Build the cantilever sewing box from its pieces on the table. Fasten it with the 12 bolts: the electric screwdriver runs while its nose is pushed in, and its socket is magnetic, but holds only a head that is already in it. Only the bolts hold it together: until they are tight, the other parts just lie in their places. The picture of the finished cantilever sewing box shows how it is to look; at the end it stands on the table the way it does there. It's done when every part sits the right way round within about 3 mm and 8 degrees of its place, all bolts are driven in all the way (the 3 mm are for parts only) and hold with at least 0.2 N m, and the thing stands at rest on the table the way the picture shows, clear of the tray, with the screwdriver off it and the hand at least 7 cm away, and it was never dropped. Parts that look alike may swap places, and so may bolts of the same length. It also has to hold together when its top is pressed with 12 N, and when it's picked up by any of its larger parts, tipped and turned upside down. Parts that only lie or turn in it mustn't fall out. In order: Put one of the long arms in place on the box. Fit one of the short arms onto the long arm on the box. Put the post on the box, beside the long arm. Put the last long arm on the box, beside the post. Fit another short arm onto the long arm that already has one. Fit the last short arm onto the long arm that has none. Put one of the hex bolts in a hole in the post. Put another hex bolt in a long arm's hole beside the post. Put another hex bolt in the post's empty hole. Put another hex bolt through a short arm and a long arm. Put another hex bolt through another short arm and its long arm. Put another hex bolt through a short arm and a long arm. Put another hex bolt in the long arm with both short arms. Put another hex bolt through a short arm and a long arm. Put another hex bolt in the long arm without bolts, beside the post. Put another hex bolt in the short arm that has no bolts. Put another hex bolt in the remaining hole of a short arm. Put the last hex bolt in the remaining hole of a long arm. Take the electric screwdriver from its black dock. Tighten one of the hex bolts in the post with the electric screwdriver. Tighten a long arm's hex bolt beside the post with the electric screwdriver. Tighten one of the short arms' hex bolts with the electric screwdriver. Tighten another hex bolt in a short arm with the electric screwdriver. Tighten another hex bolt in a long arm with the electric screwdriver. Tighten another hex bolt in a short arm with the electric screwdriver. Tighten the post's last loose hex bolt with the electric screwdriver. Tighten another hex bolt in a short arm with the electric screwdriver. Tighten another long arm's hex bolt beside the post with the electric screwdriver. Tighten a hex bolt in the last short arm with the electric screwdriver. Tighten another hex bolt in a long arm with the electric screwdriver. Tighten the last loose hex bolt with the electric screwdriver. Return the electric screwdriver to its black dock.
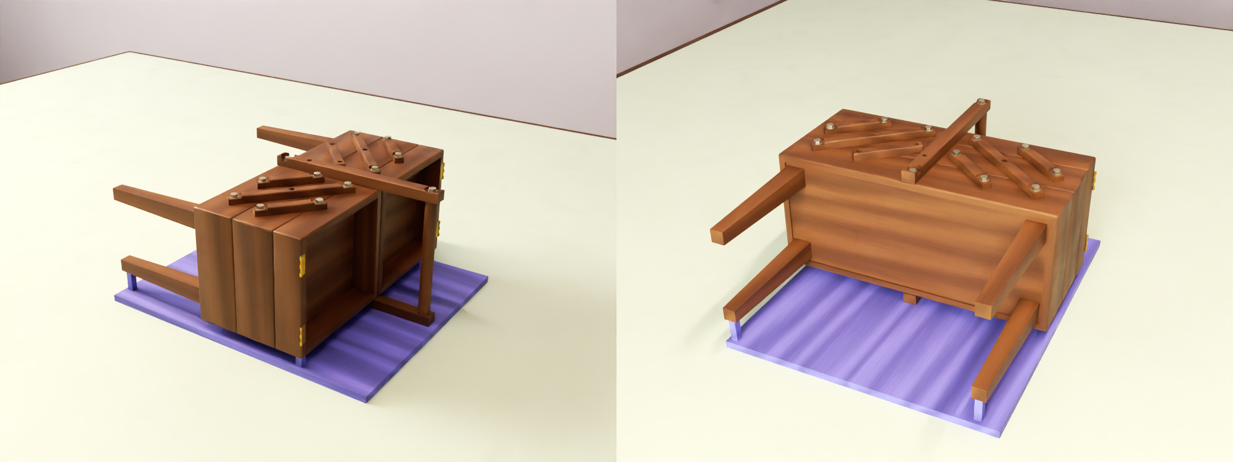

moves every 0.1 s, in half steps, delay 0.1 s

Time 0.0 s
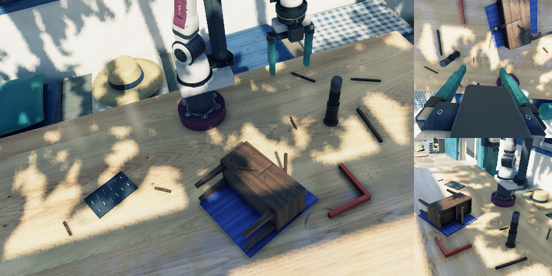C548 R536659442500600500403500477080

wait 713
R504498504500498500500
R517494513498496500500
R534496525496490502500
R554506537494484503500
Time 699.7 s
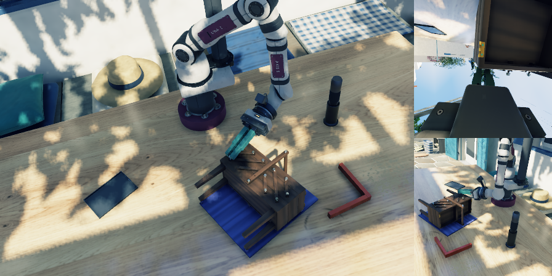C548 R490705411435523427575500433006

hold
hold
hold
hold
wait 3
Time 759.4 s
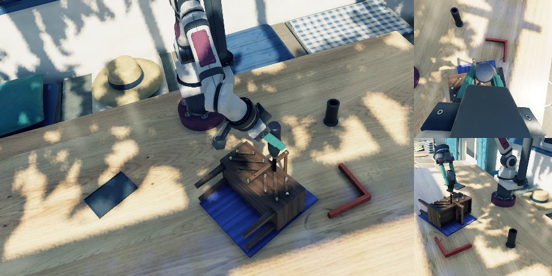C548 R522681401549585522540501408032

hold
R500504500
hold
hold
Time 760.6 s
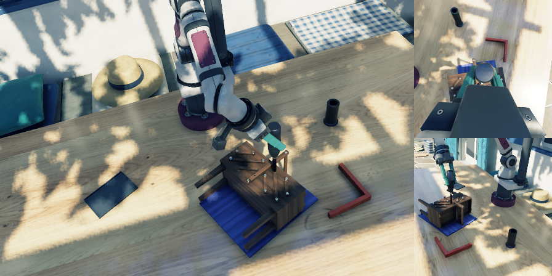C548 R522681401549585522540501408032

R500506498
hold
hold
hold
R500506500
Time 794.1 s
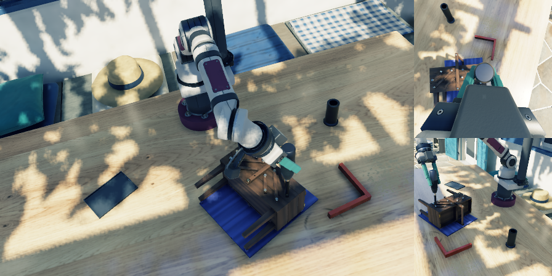C548 R528679381547584525546500411032

R500514500
R500510500
hold
hold
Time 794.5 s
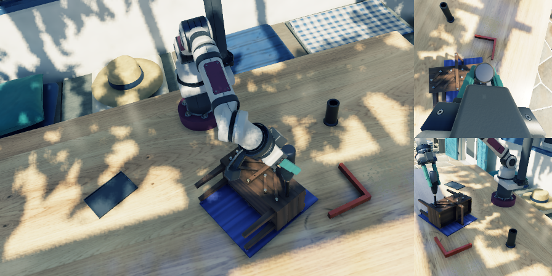C548 R528680381547585525546500411032

hold
hold
hold
hold
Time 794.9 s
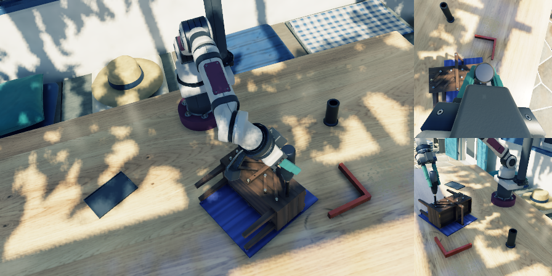C548 R528680381547585525546500411032

hold
hold
hold
hold
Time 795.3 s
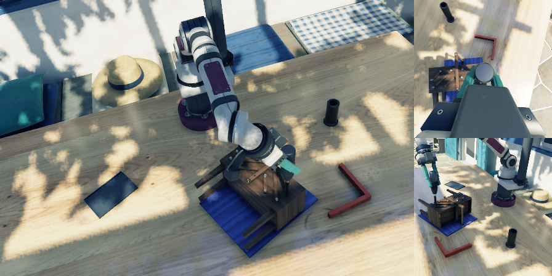C548 R528680381547585525546500411032

hold
hold
hold
hold
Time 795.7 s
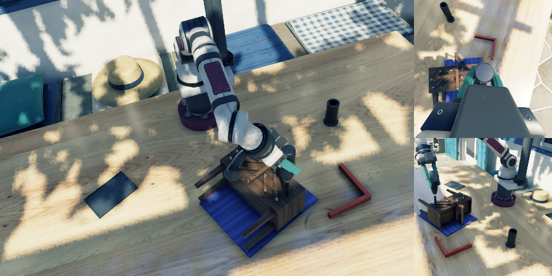C548 R528680381547585525546500411032

hold
hold
hold
hold
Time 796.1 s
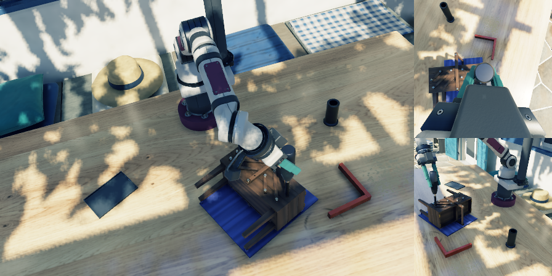C548 R528680381547585525546500411032

R500506500
hold
R500506500
hold
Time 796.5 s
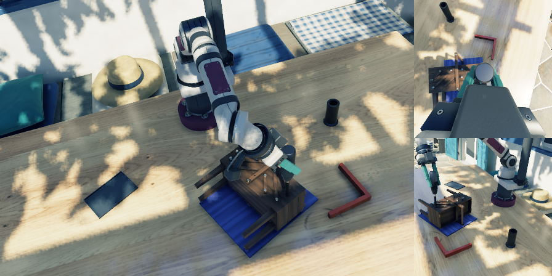C548 R528680381547585525546500411032

hold
R500506500
hold
hold
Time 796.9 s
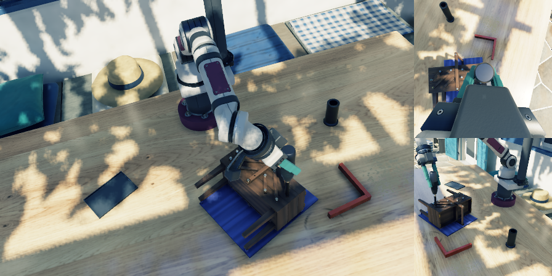C548 R528680381547585525546500411032

R500506500
hold
hold
hold
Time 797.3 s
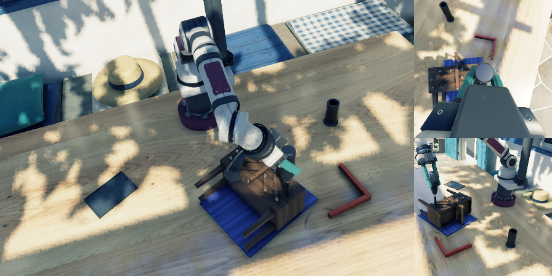C548 R528681381547585525546500411032

R498506500
hold
R500506500
hold
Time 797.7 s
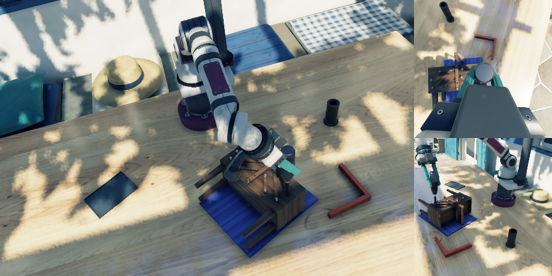C548 R528681381548584525546500411032

R500506500
hold
hold
hold
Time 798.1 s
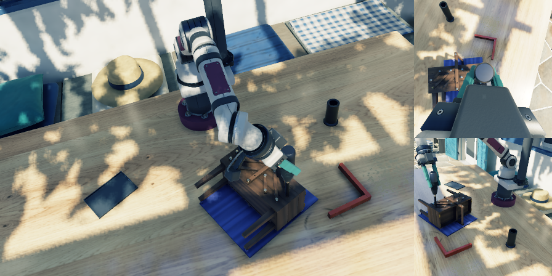C548 R528681381547585525546500411032

R500506500
hold
hold
R500506500
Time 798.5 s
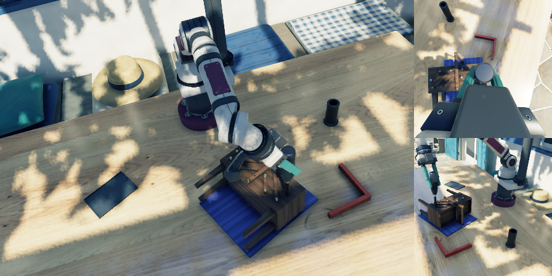C548 R528681381547585525546500411032

hold
hold
R500506500
hold
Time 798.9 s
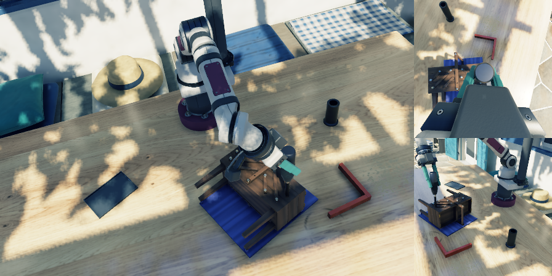C548 R528681381547585525546500411032

hold
hold
R500506500
R500508500
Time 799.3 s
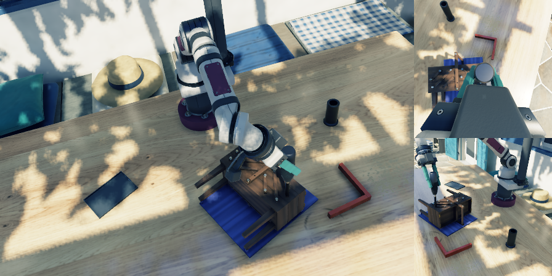C548 R528681381547585525547500412032

hold
R498508500
hold
hold
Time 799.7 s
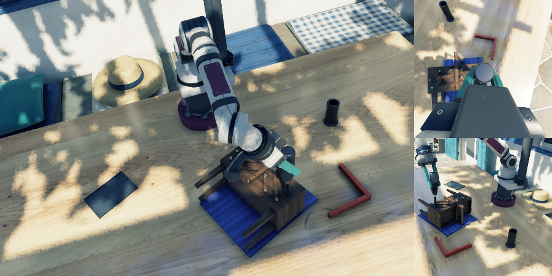C548 R528681381548584525546500411032

hold
hold
hold
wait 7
R500504500500498502500
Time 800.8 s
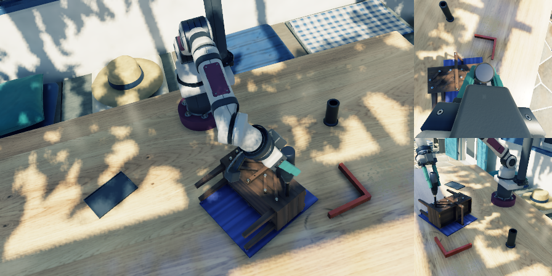C548 R528681381548584525546500411032

R500502500500494502500
R500500500500494502500
R500496500500496500500
R500494500
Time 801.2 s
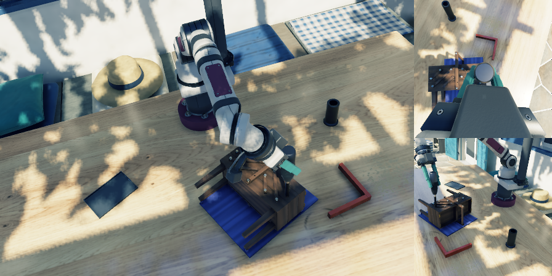C548 R528681381546585526549501413032

R500490500
R498488500
hold
hold
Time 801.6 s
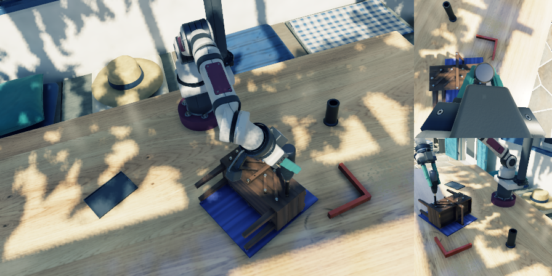C548 R528679381546585527549500413032

R500498500
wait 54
R498496498
R487486493
R477482488
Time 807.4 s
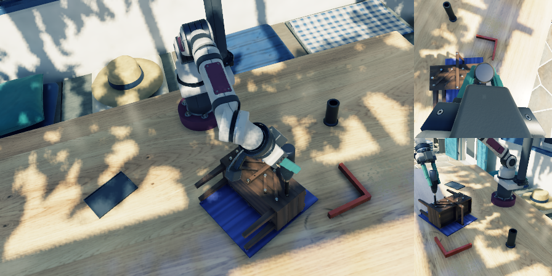C548 R527679381546585527549501413032

R471486485
R473496484
R481504490
R491508495
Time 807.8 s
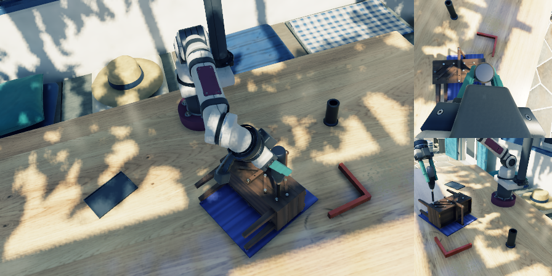C548 R521677378546585527549500413032

hold
hold
hold
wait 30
R498502502
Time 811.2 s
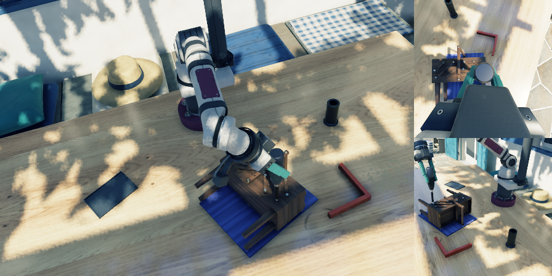C548 R521678378546585527549500413032

R498506502
R498506502
R498506500
R498508500
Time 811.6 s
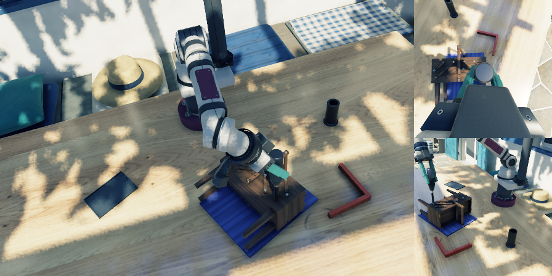C548 R521679378546584527549500413032

R500512500
R500510500
R500508500
hold
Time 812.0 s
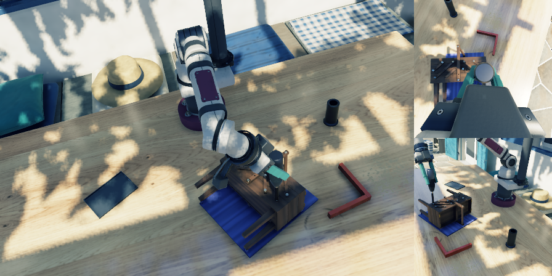C548 R521680378547584527549500413032

hold
hold
hold
hold
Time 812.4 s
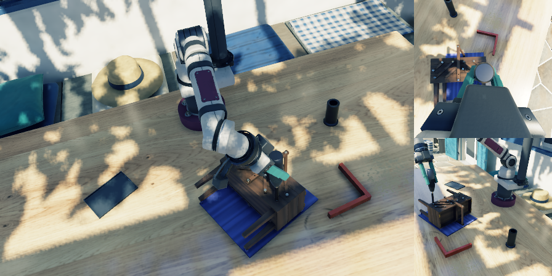C548 R521680378547584527549500413032

hold
hold
hold
hold
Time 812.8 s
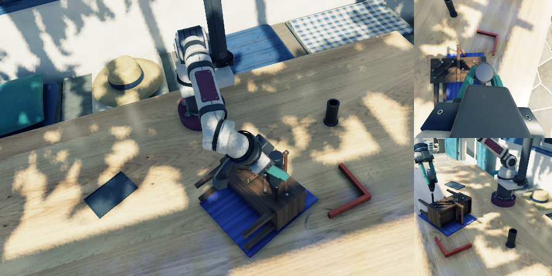C548 R521680378547584527549500413032

hold
hold
hold
hold
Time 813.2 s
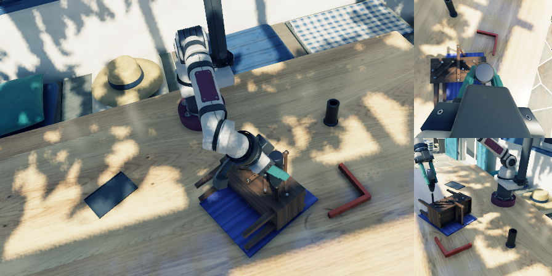C548 R521680378547584527549500413032

hold
hold
hold
hold
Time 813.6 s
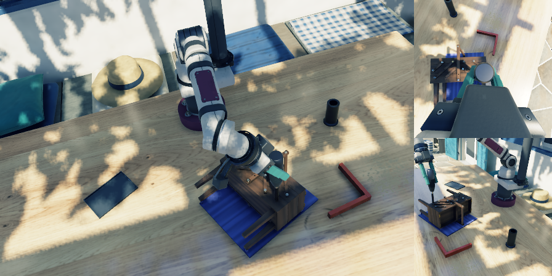C548 R521680378547584527549500413032

hold
hold
hold
hold
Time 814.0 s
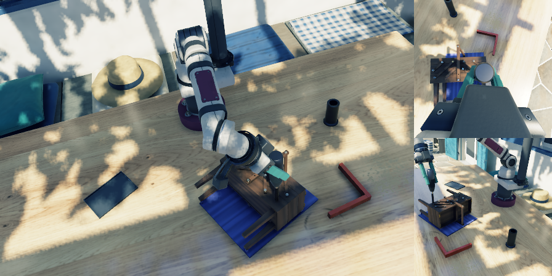C548 R521680378547584527549500413032

hold
R500506500
hold
R498506500
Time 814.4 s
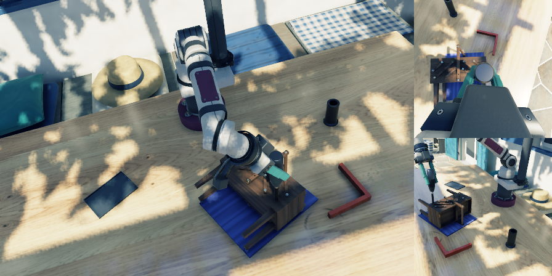C548 R521680378547584527549500413032

hold
hold
R500506500
hold
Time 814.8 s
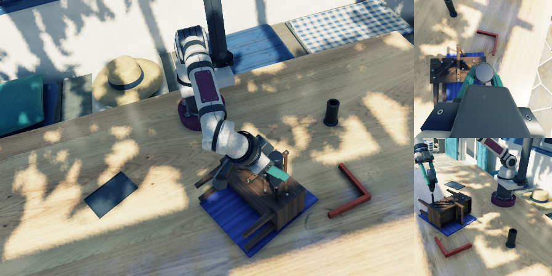C548 R521680378547584527549500413032

hold
hold
hold
R500506498
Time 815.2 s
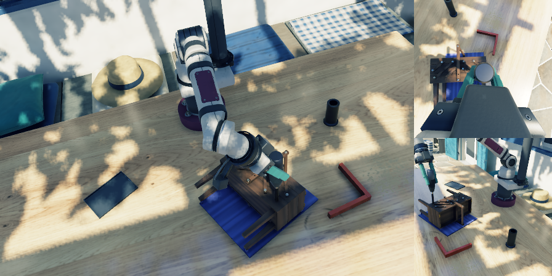C548 R521681378547584527549500413032

hold
hold
hold
R500506500
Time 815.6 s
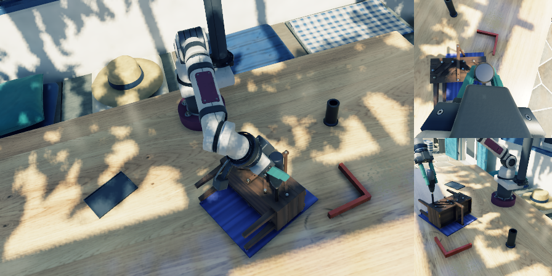C548 R521681378547584527549501413032

hold
hold
R498506500
hold
